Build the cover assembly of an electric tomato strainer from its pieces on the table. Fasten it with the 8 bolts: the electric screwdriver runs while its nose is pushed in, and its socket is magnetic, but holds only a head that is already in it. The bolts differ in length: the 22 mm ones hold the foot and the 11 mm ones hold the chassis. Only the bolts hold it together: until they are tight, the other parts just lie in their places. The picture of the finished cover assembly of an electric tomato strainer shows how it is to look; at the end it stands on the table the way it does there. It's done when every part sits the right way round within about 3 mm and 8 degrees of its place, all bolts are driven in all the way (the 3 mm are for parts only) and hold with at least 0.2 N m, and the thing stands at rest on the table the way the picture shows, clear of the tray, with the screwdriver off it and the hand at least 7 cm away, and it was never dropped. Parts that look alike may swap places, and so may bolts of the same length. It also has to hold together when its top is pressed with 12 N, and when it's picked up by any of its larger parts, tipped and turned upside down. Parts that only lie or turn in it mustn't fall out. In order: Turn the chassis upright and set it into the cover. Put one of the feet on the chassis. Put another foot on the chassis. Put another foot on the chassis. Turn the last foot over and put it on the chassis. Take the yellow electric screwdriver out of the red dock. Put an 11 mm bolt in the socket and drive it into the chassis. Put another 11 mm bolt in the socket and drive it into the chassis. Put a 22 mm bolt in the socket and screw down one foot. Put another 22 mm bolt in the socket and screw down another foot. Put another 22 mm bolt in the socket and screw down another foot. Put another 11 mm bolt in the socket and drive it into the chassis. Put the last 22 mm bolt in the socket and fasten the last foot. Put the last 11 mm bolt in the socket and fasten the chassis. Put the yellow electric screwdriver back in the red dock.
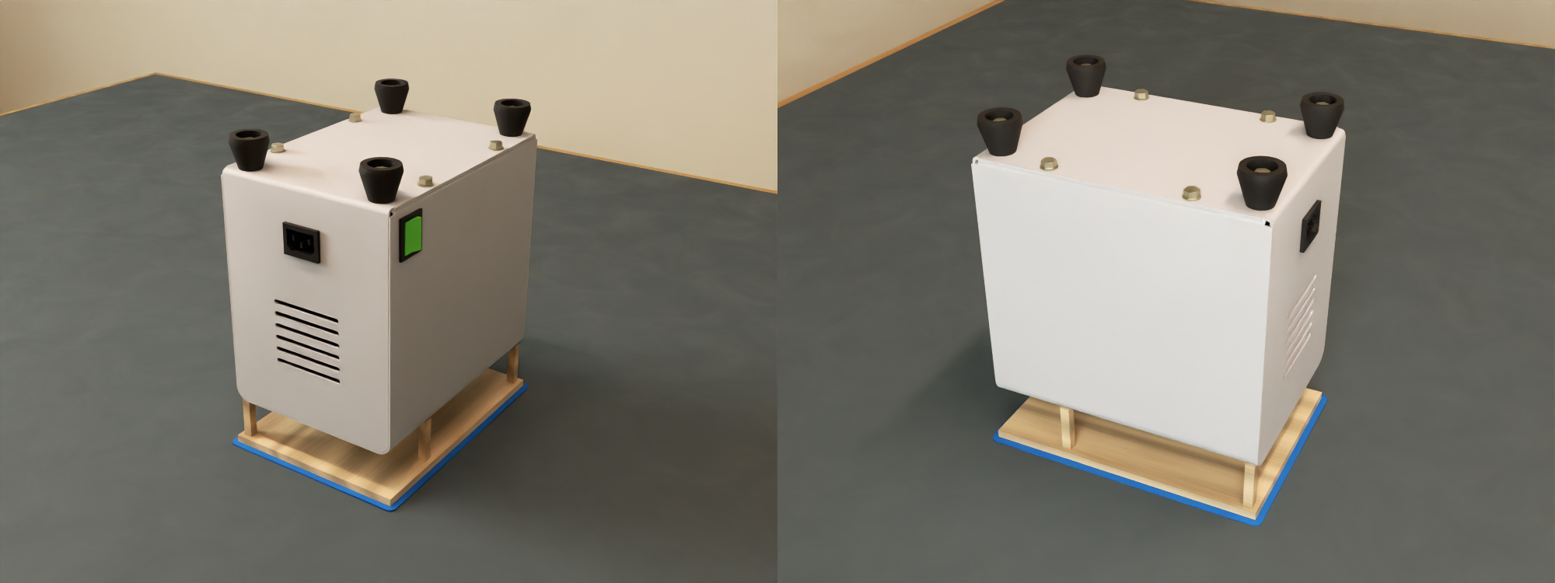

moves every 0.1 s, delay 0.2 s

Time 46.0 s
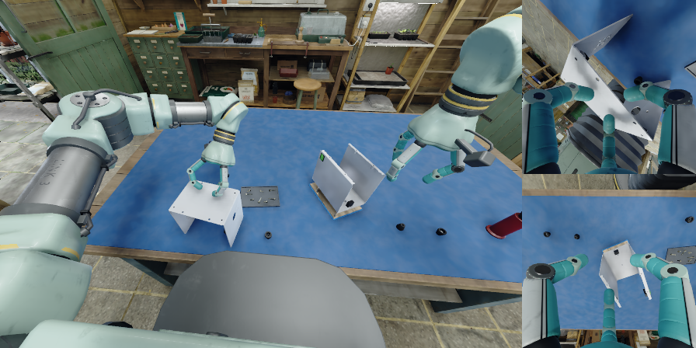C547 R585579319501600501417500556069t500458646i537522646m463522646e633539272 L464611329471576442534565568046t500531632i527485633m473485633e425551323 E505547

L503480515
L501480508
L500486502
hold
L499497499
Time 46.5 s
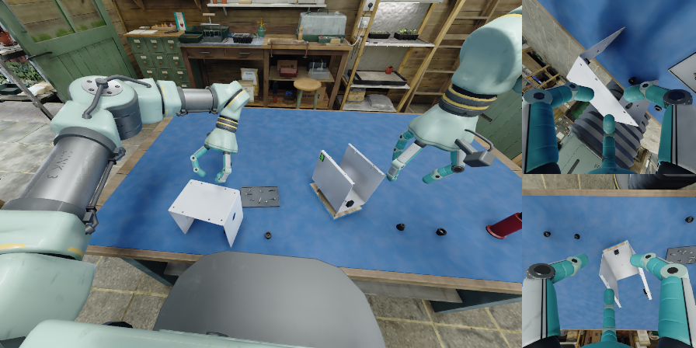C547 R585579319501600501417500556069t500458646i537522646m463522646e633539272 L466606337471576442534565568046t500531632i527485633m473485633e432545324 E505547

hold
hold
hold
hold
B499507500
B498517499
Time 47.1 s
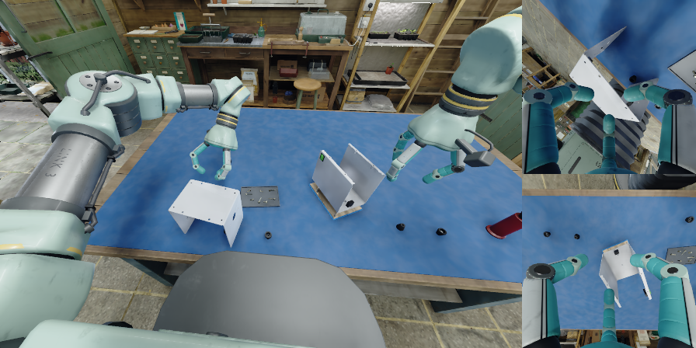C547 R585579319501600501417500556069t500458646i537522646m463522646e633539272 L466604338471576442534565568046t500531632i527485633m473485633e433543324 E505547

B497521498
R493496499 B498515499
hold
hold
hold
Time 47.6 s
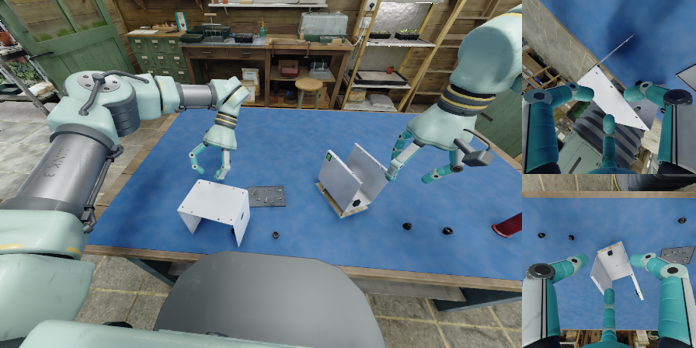C547 R585579319501600501417501556069t500458646i537522646m463522646e635539272 L466605338472576442535564568046t500531632i527485633m473485633e434543324 E505547

hold
hold
hold
hold
hold
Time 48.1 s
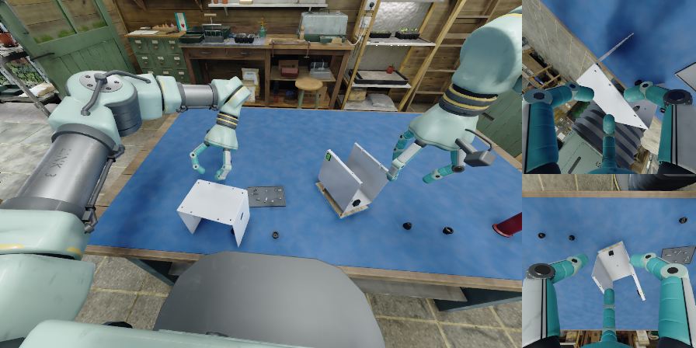C547 R585579319500600501417500556069t500458646i537522646m463522646e632539272 L465604338471576442534565568046t500531632i527485633m473485633e432543324 E505547

hold
hold
hold
hold
hold
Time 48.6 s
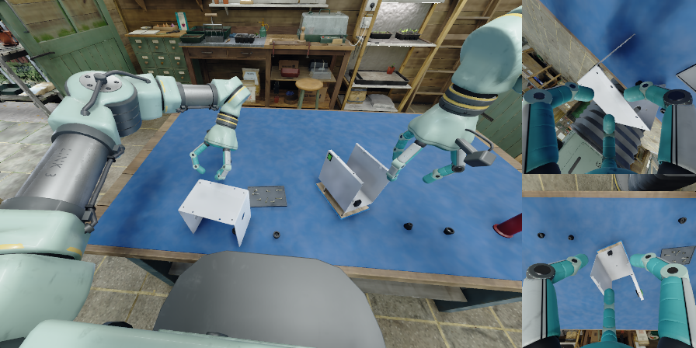C547 R585579319501600501417500556069t500458646i537522646m463522646e633539272 L466604338471576442534565568046t500531632i527485633m473485633e433543324 E505547

hold
hold
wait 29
R497497499 L498496498502498500500t500503504i506496507m493496507
R491492498500498500500 L496489497506494499500t500509511i507496511m493496511
R480488497500494501500 L492483495512488497500t500511512
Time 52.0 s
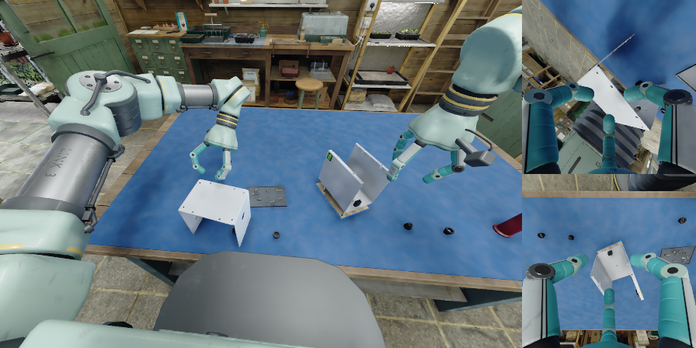C547 R585579319501600501417500556069t500458646i537522646m463522646e633539272 L466604338471576442534565568046t500531632i527485633m473485633e433543324 E505547

R463487496500484504500 L487480493518481495500i505497507m495497507
R449491495500473507500 L483481492522474493500
R443496495501465509500 L481484492523470491500t500503502
R444501495502460510500 L481487492523467489500t500500499
R448504495503459511500 L482490492521466487500t500500499
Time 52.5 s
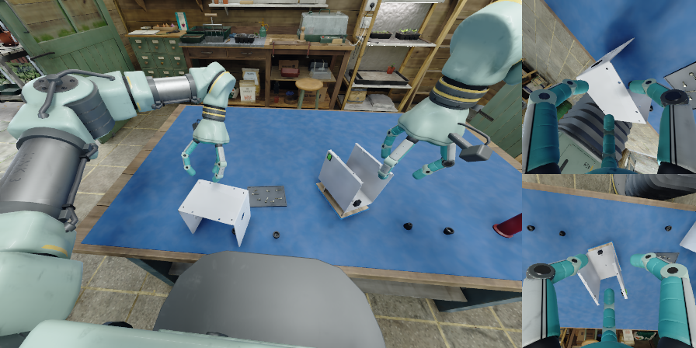C547 R575576319497600501410497543069t500457646i537522646m463522646e629537277 L463599336485587453522550584068t500542645i537479645m464479645e417544320 E505547

R452505495504458511500 L482491491520466486500t500499500
R455506495506458512500 L483493491517466484500
R458507495507458512500 L483494491516466483500
R460508495508459512500 L482496491514466481500
R461509495509459512500 L482497491513467479500
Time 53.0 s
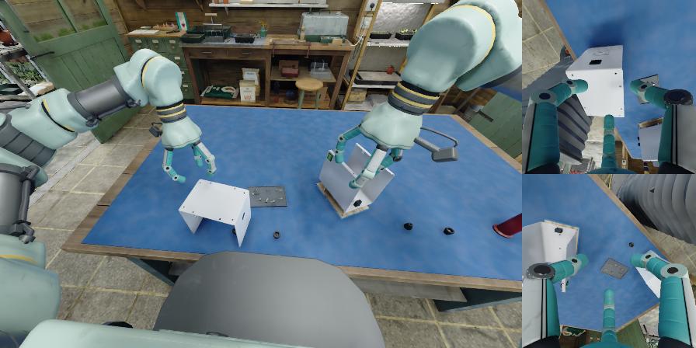C547 R553577317483598499403483484069t500457646i537522646m463522646e623541287 L457596334518597483484520597069t500543646i537479646m463479646e390555305 E505547

R461510495511460512500 L482499491511467477500
R460511495512460512500 L482500490509468475500
R459511495513461513500 L481502489508469474500
R459510496514462513500 L481504489507472473500
R461511496514464512500 L482507490506475473500
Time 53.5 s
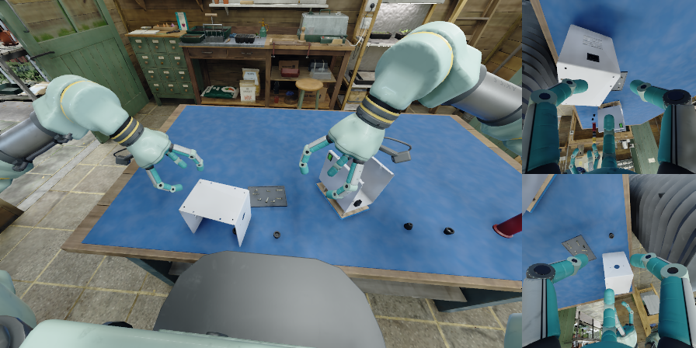C547 R536582315468595497433475430069t500457646i537522646m463522646e617548294 L450595332547587517444514582069t500543646i537479646m463479646e371567281 E505547

R463511496515466511500 L484510491505479475500
R460515496516466512500 L488512494504485481500
R456519495517466512500 L492512496502491489500
R453523495516470511500 L496508498
R453525495513475509500
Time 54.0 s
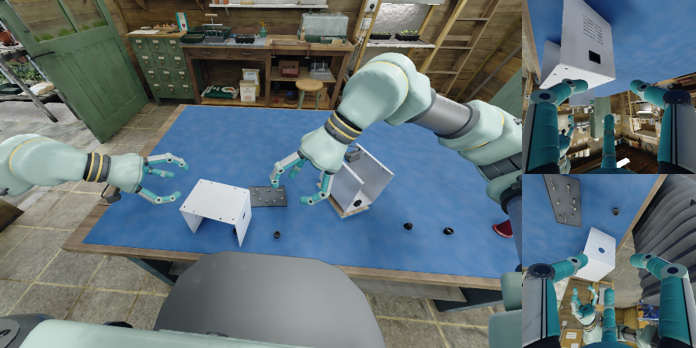C547 R518587314454589495483485403069t500457646i537522646m463522646e610556301 L444599329564564542427533560069t500543646i537479646m463479646e359559252 E505547

R461523496509484507500
R472521496505491504500 L500499499501500500500
R484516497
R492512497
R497507499 L502499498500500500500
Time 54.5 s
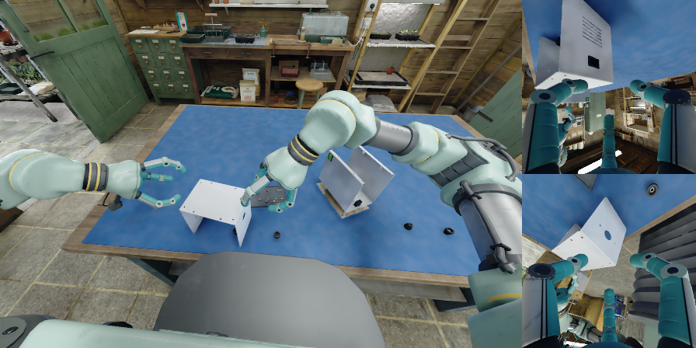C547 R500597312446584493517502402069t500457646i537522646m463522646e599566307 L442601328565561545426535558069t500543646i537479646m463479646e359557248 E505547

hold
hold
hold
hold
hold
hold
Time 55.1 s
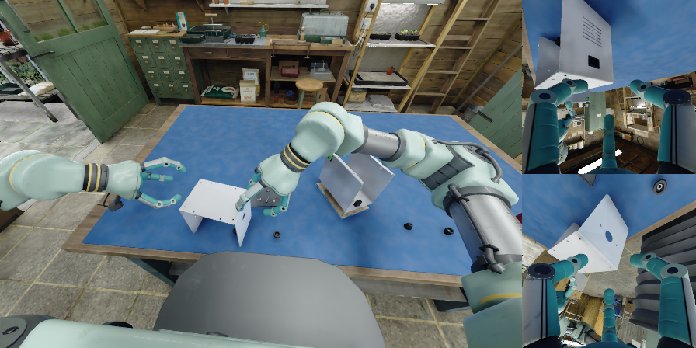C547 R497600312446584493518503402069t500457646i537522646m463522646e597568308 L442601328565561545426535558069t500543646i537479646m463479646e359557249 E505547

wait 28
R501499499 L501499500
R502500500 L501500500
R502504501 L501504501
R503509502 L502508501
R503516502 L502514501
R504523501 L502520501
R504529500 L501527501500500500500
R503535499 L501533500
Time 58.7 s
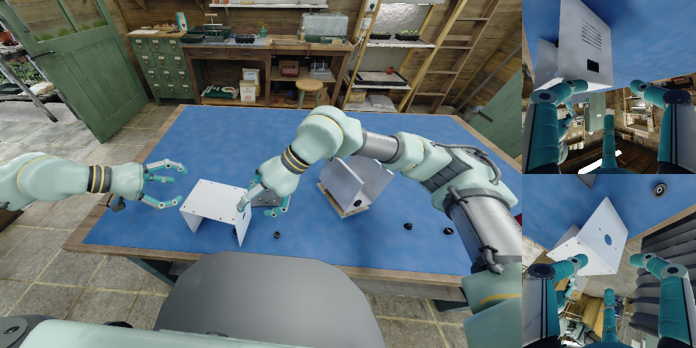C547 R498602313446584492518503402069t500457646i537522646m463522646e598570307 L443603329565561545426535558069t500543646i537479646m463479646e359558250 E505547

R502538500 L501536499
R501540499 L500538499
R501538500 L500536499
R501534499 L501532499
R500525500 L503524498
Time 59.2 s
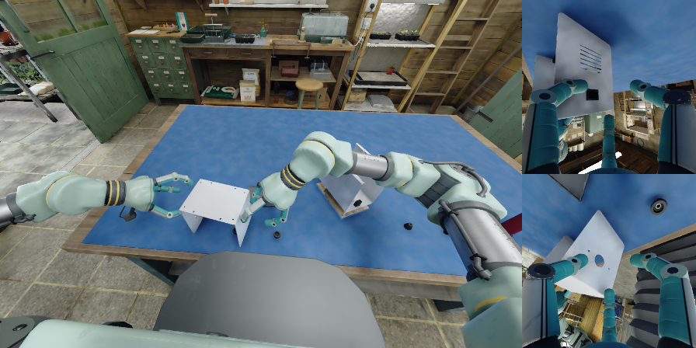C547 R499618313445583492518503402069t500457646i537522646m463522646e599579305 L443618330565561545427536558069t500543646i537479646m463479646e360563252 E505547

R498516500 L505515497
R495507500 L505507497
R494502500 L506502497
R493499500 L507500497
R493499501 L508499497
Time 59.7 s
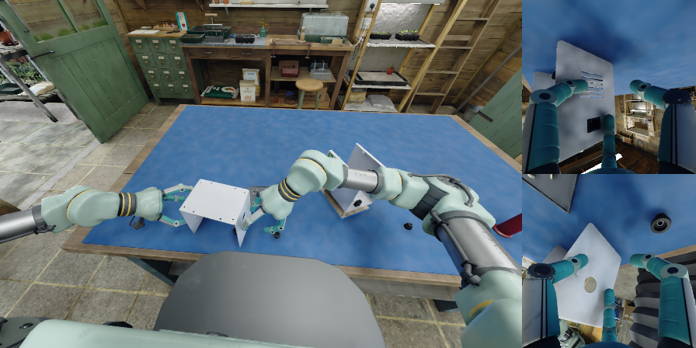C547 R498628314445583492518503402069t500457646i537522646m463522646e598586303 L444628329565561545427536558069t500543646i537479646m463479646e360568254 E505547

R492498501t500498500 L509498497m500498500
R492498500m499499500 L509499497i501496500m500496500
Rt500496501 Li501494501m499494501
Rt500494501m497497500 Li501493501m498493501
Li502492501m497492501
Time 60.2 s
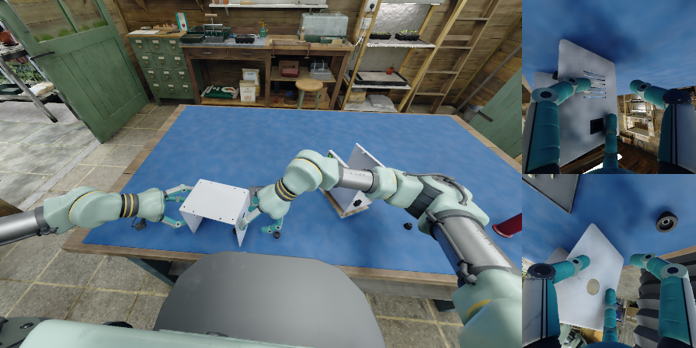C547 R496629315446584493516502401067t500461645i537522646m465524645e596586304 L445628329565561546426535558066t500543646i537485645m463485645e360569254 E505547

Rt500493501m496496500 Li502491502m497491502
Rt500492502 Lm497490502
Rt500491502m495495500 Li503489502m496489502
R493498499501498502500t500491502 Lm496488502
R493497499t500490502m494495500 L507499498i503488502m496487502
R492494500t500490502 L507496499i504487502m496486502
R492489501t500489502m493495501 L507492499i504486502m495485502
R491480502t500489502m493495501 L507482499i504485502m495484502
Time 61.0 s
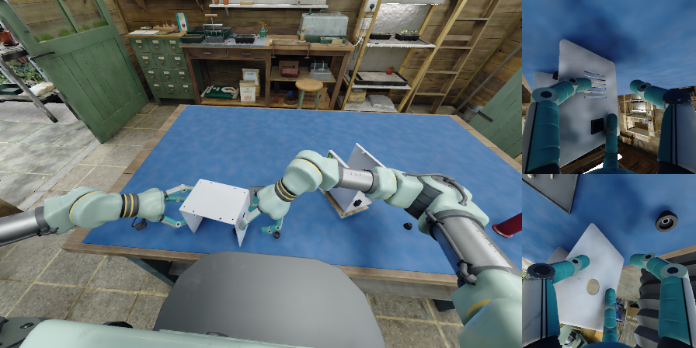C547 R496629315446584493516502401067t500460645i537522646m465523645e596586304 L445628329565561546426535558066t500543646i537485645m463485645e360569254 E505547

R491470503m492496501 L508471500i503485501m494483501
R490459505501498502500t500490501m491496501 L508460504i503484501m493481501
R489451508502499502500m489497501 L508453509500503499500i503483501m492480501
R487446513502502502500 L506448518500505499500m491479501
R485442517502504502500m487497501 L505445526499507499500i502482500m490478501
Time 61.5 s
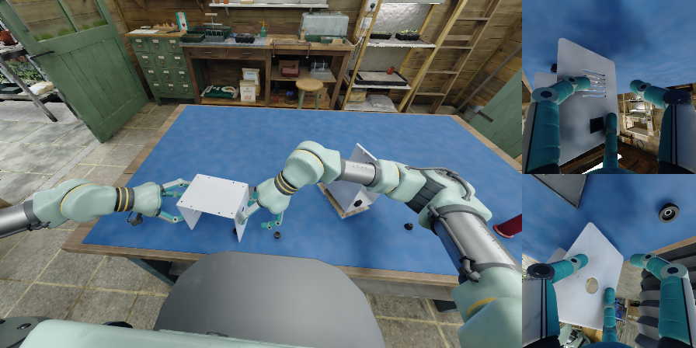C547 R496622315446584493515501401067t500457646i537522646m467521645e596582305 L444621330564561546426535557066t500543646i539484646m465485645e360566253 E505547

R483442522501505502500m487498501 L503445532499509499500m490477501
R481444525501506502500m486498501 L502446536499510499500i501481500m490476501
R478447528502507502500m485498501 L501449539500511499500i501481500m490476501
R475450530502508502500m484499501 L501451541500511499500i501481500
R474453533502508502500 L500455543500511499500i501481500m490478500
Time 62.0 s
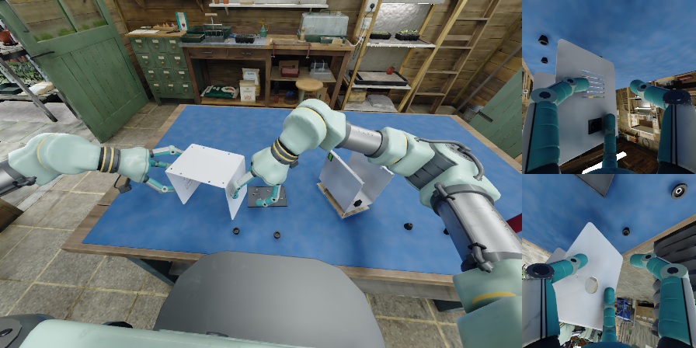C547 R493600323446584497507501400067t500457646i537522646m467520645e591568310 L442600342567562540430535563068t500543646i538481645m464481645e362568261 E505547

R474456535502508502500m483499501 L500459544499511499500
R475461537502507502500m482499501 L501464544499511499500m490478500
R476465537502506502500m481499501 L502468542499510499500i502482499m490479499
R478471535502505501500m480499501 L504473537500508499500
R480476532502504501500m479499501 L505479532500507499500
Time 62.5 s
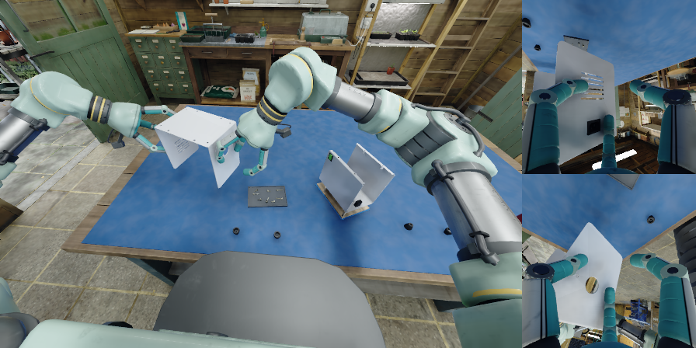C547 R485583336446584504494501400067t500457645i537522646m467521645e581555314 L436582362573562531440535572069t500543646i537479645m463478645e372570282 E505547

R482483527502503501500 L506485525i503482500m491479500
R484487524m478499501 L508489520500504500500
R487491518m477499500 L510492513
R489492513m476499500 L511493507m492479500
R491494508 Li504481501
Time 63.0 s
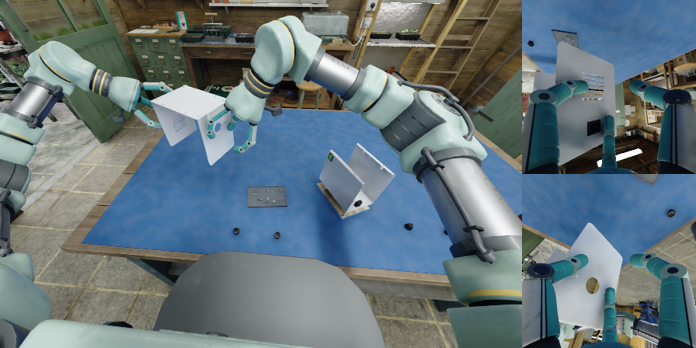C547 R479576348447584507488501401067t500458645i537522646m467522645e571548315 L433575377575561526445535576069t500543646i536479645m462478645e382564296 E505547

R492495504502500502500m476498500
Rm476498500
R493496502m475498500 L515496494
Li505481501
Rm474497499
